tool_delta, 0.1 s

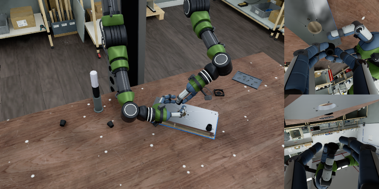R 175 798 806, 75 15 65, -65 -5 76, 44, tips 0 -31 145, 12 25 146, -12 34 146. L 185 775 807, -46 89 9, -69 -28 -67, 13, tips 0 14 145, 12 -15 146, -12 -18 146. Base. Camera 1683, 1 68 73, 100 -2 0

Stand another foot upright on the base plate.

R500500500500500500504t500498500i500505500m500498500 L500500500500500500487t500492497i500509497m500508498 B500500500
